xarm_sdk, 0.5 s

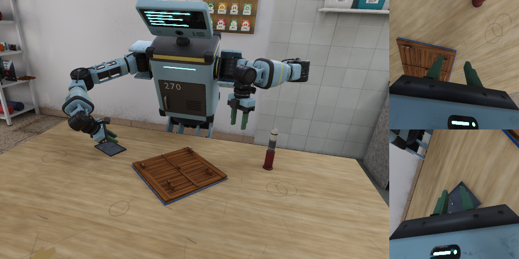R 399 -254 77, -65 36 -67, 72 57 -40, 28. L 401 339 244, 1 0 -100, 65 76 0, 50. Base. Camera 1386 384 646, -89 -21 -41, -25 97 4
right.set_servo_cartesian([399.2, -254.5, 76.6, -149.0, -38.9, 107.7])
right.set_gripper_position(217)
left.set_servo_cartesian([401.3, 339.2, 244.0, 179.8, 0.4, 139.5])
left.set_gripper_position(385)
base.move(0.0, 0.0, 0.0)

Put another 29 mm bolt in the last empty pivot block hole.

right.set_servo_cartesian([381.5, -279.7, 76.2, -164.9, -48.4, 133.3])
base.move(-0.2, 0.2, 0.0)
